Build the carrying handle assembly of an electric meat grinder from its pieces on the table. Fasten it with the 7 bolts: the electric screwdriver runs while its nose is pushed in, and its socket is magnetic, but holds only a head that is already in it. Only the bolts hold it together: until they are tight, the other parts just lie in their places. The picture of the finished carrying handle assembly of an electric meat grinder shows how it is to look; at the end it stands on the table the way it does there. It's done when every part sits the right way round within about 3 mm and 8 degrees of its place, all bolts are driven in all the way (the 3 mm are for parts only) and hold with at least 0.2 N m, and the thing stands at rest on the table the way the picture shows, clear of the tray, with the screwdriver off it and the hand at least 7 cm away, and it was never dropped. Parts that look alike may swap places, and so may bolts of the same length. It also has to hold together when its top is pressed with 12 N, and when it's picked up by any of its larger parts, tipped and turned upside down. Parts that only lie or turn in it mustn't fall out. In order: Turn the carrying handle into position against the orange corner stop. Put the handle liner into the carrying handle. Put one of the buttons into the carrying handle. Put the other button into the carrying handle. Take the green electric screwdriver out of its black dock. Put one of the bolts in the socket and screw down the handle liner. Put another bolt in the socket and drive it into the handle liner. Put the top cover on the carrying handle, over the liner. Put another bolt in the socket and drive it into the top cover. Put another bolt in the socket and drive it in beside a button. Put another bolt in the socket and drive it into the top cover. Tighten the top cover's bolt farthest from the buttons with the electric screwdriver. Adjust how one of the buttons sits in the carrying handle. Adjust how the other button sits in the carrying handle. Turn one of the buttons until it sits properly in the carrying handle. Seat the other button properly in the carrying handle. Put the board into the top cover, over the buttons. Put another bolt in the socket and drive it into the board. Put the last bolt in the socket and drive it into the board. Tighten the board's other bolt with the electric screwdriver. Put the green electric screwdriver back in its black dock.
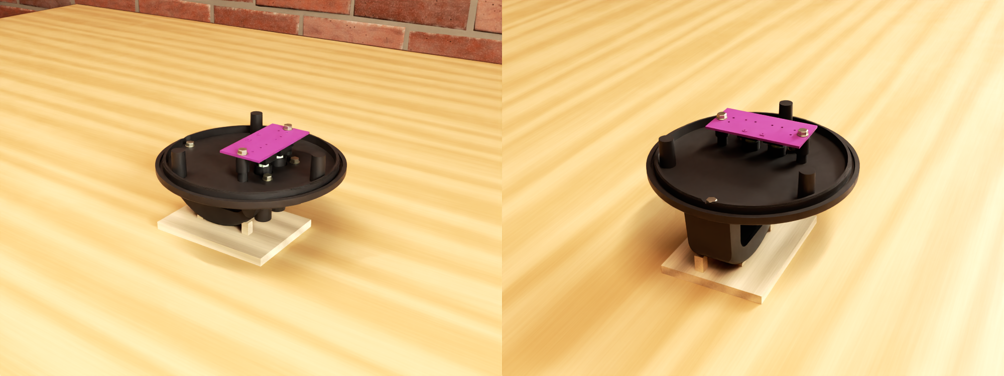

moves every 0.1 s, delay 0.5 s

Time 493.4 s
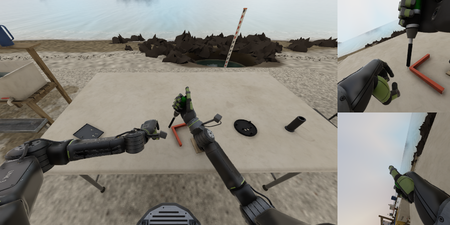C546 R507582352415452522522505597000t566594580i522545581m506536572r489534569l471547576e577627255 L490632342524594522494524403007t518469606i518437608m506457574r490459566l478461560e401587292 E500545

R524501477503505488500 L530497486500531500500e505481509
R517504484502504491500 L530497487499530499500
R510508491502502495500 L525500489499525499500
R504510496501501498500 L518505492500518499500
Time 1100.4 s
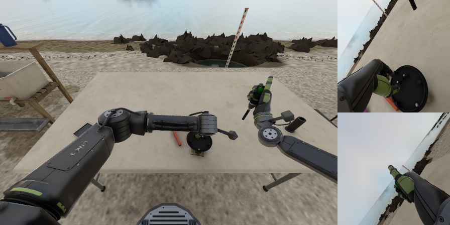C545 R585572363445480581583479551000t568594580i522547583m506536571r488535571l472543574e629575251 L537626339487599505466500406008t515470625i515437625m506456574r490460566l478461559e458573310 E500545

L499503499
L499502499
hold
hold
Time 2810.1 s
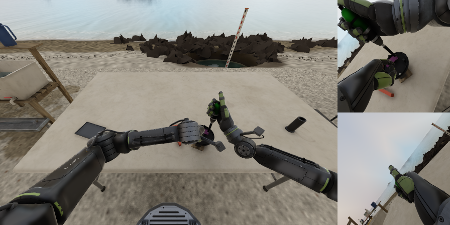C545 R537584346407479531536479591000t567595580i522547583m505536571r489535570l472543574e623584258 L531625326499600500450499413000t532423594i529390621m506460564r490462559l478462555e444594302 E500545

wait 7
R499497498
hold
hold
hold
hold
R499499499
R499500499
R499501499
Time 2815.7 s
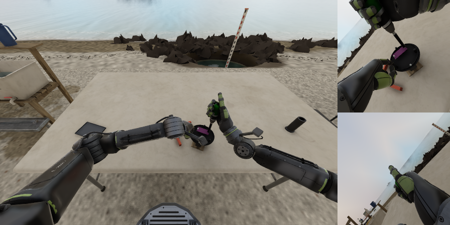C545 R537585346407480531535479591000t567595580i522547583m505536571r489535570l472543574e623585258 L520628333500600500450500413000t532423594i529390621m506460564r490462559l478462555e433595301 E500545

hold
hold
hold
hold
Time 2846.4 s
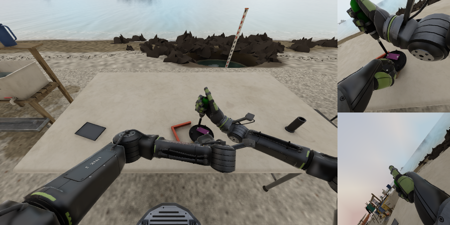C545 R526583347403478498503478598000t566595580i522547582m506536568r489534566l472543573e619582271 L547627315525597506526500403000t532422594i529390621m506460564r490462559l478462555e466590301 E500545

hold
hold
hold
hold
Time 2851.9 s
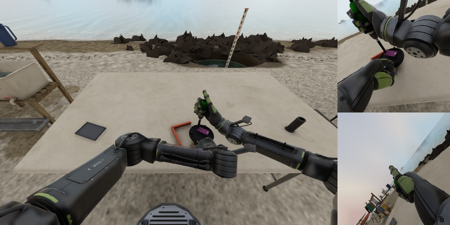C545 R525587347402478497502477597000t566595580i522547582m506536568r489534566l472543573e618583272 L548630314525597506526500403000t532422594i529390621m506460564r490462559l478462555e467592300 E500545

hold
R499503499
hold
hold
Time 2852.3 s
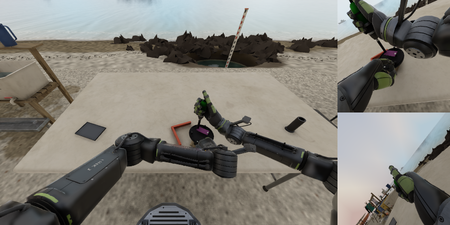C545 R525587347402479497502477597000t566595580i522547582m506536568r489534566l472543573e617584272 L548630314525597506526500403000t532422594i529390621m506460564r490462559l478462555e467592300 E500545

hold
hold
hold
hold
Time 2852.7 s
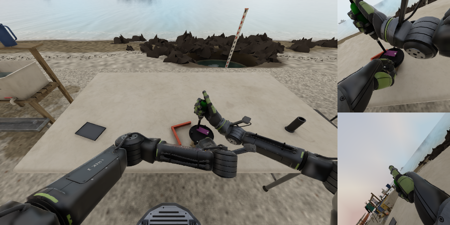C545 R525587347402479497502477597000t566595580i522547582m506536568r489534566l472543573e617584272 L548630314525597506526500403000t532422594i529390621m506460564r490462559l478462555e467592300 E500545

hold
hold
hold
hold
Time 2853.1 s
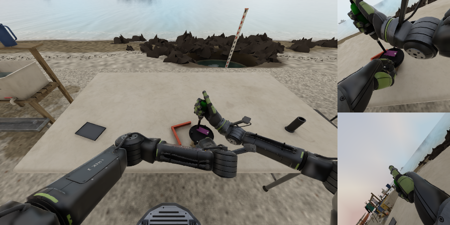C545 R525587347402479497502477597000t566595580i522547582m506536568r489534566l472543573e617584272 L548630314525597506526500403000t532422594i529390621m506460564r490462559l478462555e467592300 E500545

hold
hold
hold
R499501498
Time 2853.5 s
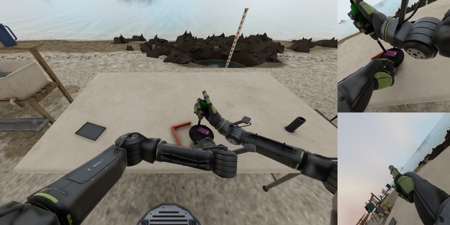C545 R525587347402479497502477597000t566595580i522547582m506536568r489534566l472543573e617584272 L548630314525597506526500403000t532422594i529390621m506460564r490462559l478462555e467592300 E500545

Rr499502496
hold
R499500499
hold
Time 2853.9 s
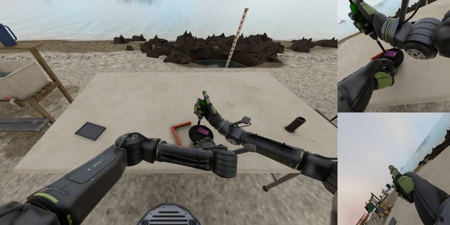C545 R525588347402479498503477597000t569594579i522547585m506535573r490532569l472543575e617584272 L548630314525597506526500403000t532422594i529391621m506460564r490462559l478462555e467592300 E500545

hold
hold
hold
hold
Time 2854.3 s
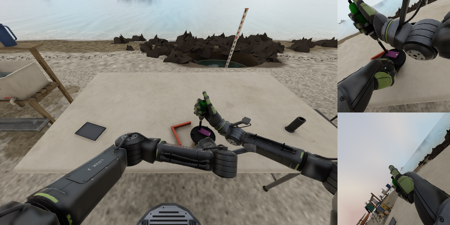C545 R525588347402478498503478597000t567595579i522548584m506536571r489533567l472543573e617584272 L548630314525597506526500403000t532422594i529390621m506460564r490462559l478462555e467592300 E500545

hold
hold
hold
hold
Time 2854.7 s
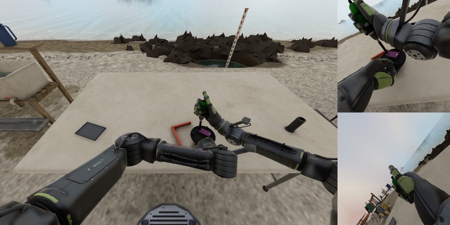C545 R525588347402478498503478597000t567595579i522548584m506536571r489533567l472543573e617584272 L548630314525597506526500403000t532422594i529390621m506460564r490462559l478462555e467592300 E500545

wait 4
Ri500500499m499501499r500502501
Rm499502501 L499496500
L499492500e501494504
Rr500502501 L496490504
R500499500i500499496m500500495r500501496 L492490511
R500498500 L487494518
L485499522
L488505516
L494509507
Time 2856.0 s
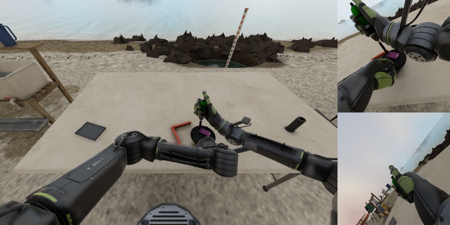C545 R525588347402478498502478597000t567595579i522548584m505536572r489534569l472543573e617584272 L547627315525597506526500403000t532422594i529390621m506460564r490462559l478462555e467590301 E500545

L498511500
L499511498
L500509498
R499498499 L500506498
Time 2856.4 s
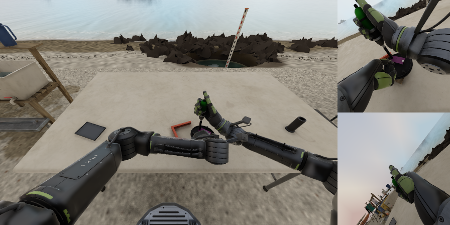C545 R525587347402478498503478598000t567595579i522548583m505536570r489533567l472543573e618584272 L542627323525597506526499403000t532422594i529390621m506460564r490462559l478462555e461589303 E500545

R499495499 L500503497
R500492499 Li499501501
R500487499
R499498499500500499500 L499499499500500500500i499503502
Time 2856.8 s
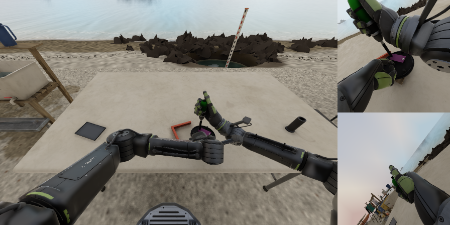C545 R526587347403478498503478598000t567595579i522547583m505536570r489533567l472543573e617584272 L542632323525597506526500403000t532422594i529390621m506460564r490462559l478462555e460591302 E500545

R498500499500500500500t493501503r499506492 Li498504502
Rt493502503
Rt493502503 Li499502501
Rt492502502
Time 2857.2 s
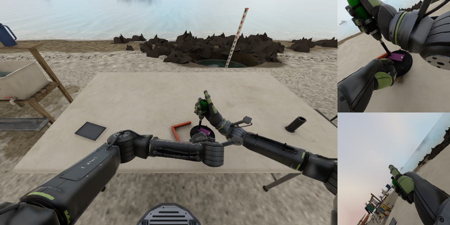C545 R526587347402478498503478598000t570595577i521546590m506533577r489529572l472545577e618583271 L542632323525597507526501403000t532422594i530387620m506460564r490462559l478462554e460591302 E500545

Rt492502503
Rt492502503r499506492 Li499501500
Rt491503502
hold
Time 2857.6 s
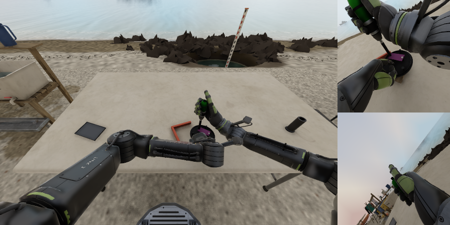C545 R526587347402478498503478598000t570595577i521546589m506532578r489528572l472545578e618583271 L542632323525597508526501403000t532422594i529389621m506460564r490462559l478462554e460591302 E500545

Li499503501
Rt491503502r500505493 Li499504501
hold
Li499504501
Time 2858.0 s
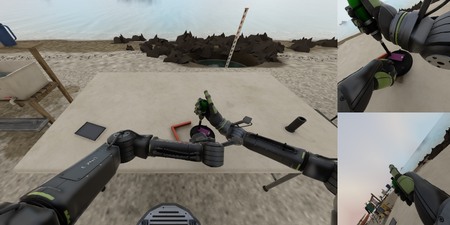C545 R526587347403478498503478598000t568596576i521546590m506532577r489528572l472545578e618584271 L542632323525597508526501403000t532422594i529389621m506460564r490462559l478462554e460591302 E500545

Rt492502501
Rt494502501
Rt497500502 Li499504501
Rt501499503
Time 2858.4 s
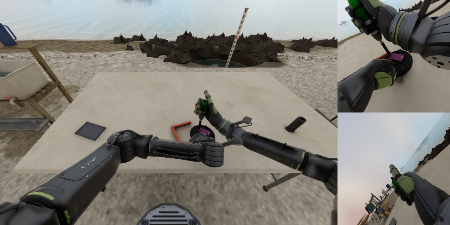C545 R526587347403478498503478598000t564597577i522547584m505535572r489531568l472544575e618583271 L542632323525597508526501403000t532422594i529390621m506460564r490462559l478462555e460591302 E500545

Rt501498503
R498499498t499500502 Li499503501
Rt500499501
hold
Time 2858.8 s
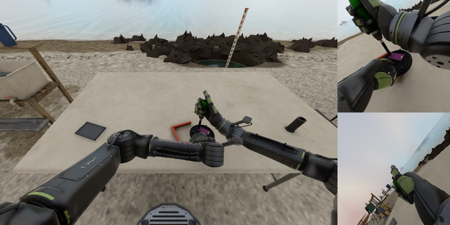C545 R526587347403478498503478598000t563597577i522547583m505535571r489532566l472544574e618583271 L542632323525597508526501403000t532422594i529390621m506460564r490462559l478462555e460591302 E500545

Rt498500501 Li500501501
Rt492503502 Li500501501
Rt491503502 Li500500501
Ri501501491 Li500499500
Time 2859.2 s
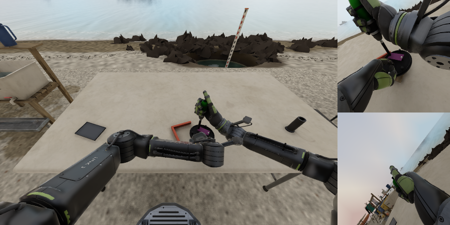C545 R526587347402478498503478598000t566596578i522547584m505535571r489532567l472544575e618584271 L542632323525597508526501403000t532422594i528392621m506460564r490462559l478462555e460591302 E500545

Rt490503502 Li500498500
Rt490503502
Rt490503502r499505493 Li500499500
Rt489504502i500501494
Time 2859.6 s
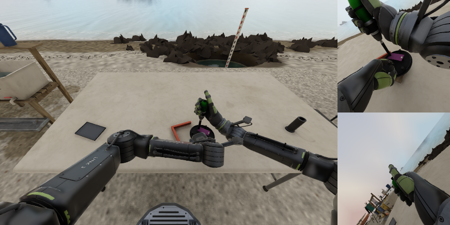C545 R526587347402478498503478597000t569595577i521546588m506532576r490528571l472544577e618583271 L542632323525597508526501403000t532422594i528392622m506460564r490462559l478462555e460591302 E500545

Rt495502501
Rt497501502 Li499501500
Li500498499
Li500499499
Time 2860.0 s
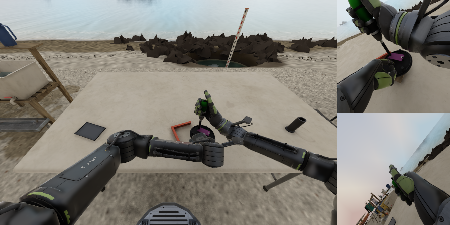C545 R526587347402478498503478598000t563597577i522546582m505535571r489531567l472544574e618583271 L542632323525597508526501403000t532422594i529389622m506460564r490462559l478462555e460591302 E500545

Rt493501503
Li499501500
R499497499t492502502i500500498m500502500r500503500l500500499 Li499503501
R499496499t492502502i500500498r500502500l500500498
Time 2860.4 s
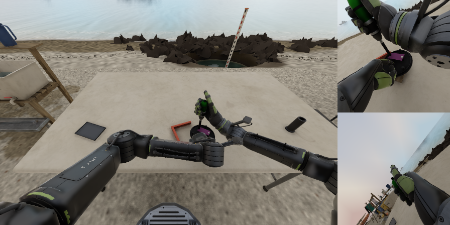C545 R526587347402478498503478597000t565597576i521545588m506532576r489528572l472544578e618583272 L542632323525597508526501403000t532422594i529389621m506460564r490462559l478462555e460591302 E500545

R499493499 Li499503501
R499491499t492502502i501501491m500503492r500504494l500498494 L499500499i499503501
R499490499i501501489m500504488r499505490 Li499503501
R499490499
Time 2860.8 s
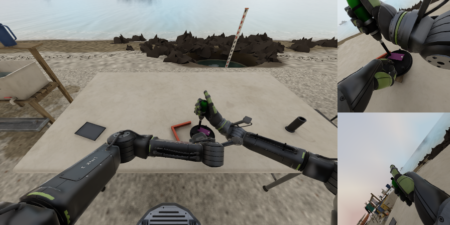C545 R526587347402478498503478598000t565597576i521544588m506532577r489528572l472544578e618583271 L542632323525597508526501403000t532422594i529388620m506460564r490462559l478462555e460592302 E500545

R499489499 Li499503501
R499490499
R499492499 Li499504502
hold
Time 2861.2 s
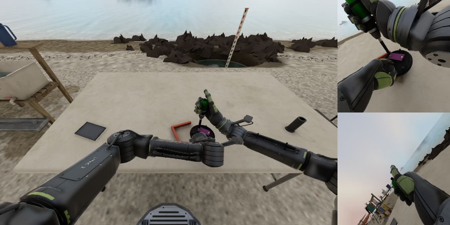C545 R526585347403478498503479598000t563597576i521544590m506532578r489529573l472544578e618583271 L542632323525597508526501403000t532422594i529389621m506460564r490462559l478462555e460592302 E500545

hold
hold
hold
Rr500505490
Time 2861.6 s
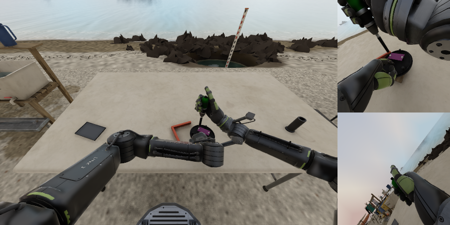C545 R526581347403478498503478598000t563598576i521544590m506532578r489528572l472544578e619581271 L542632323525597508526501403000t532422594i529389621m506460564r490462559l478462555e460591302 E500545

hold
hold
hold
hold
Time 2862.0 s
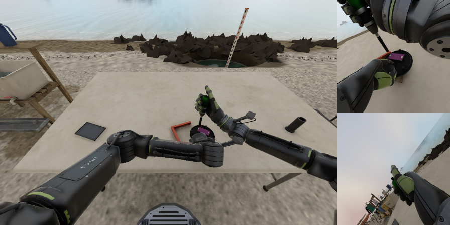C545 R526581347403478498503478598000t562598576i522544589m506532577r489528572l472544578e619581271 L542632323525597508526501403000t532422594i529390621m506460564r490462559l478462555e460591302 E500545

hold
hold
hold
hold
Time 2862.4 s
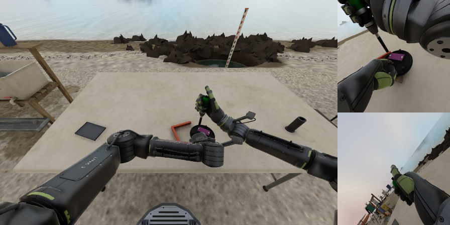C545 R526581347403478498503478598000t563598575i522544588m506532577r489529572l472543578e619581271 L542632323525597508526501403000t532422594i529390622m506460564r490462559l478462555e460591302 E500545

hold
Rl500500496
Li499503500
hold
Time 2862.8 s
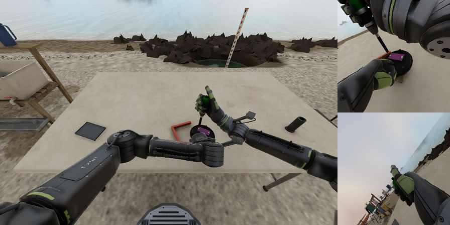C545 R526581347403478498503478598000t563598575i522544588m506532576r489528572l472543578e619581271 L542632323525597508526501403000t532422594i529390622m506460564r490462559l478462555e460591302 E500545

hold
Li499504501
Li500503501
hold
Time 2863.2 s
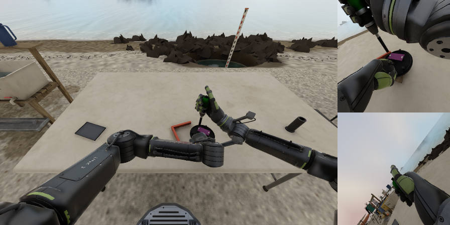C545 R526581347403478498503478598000t563598575i521544588m506532576r489528571l472544577e619581271 L542632323525597508526501403000t532422594i529390621m506460564r490462559l478462555e460591302 E500545

hold
Li499503502
hold
hold
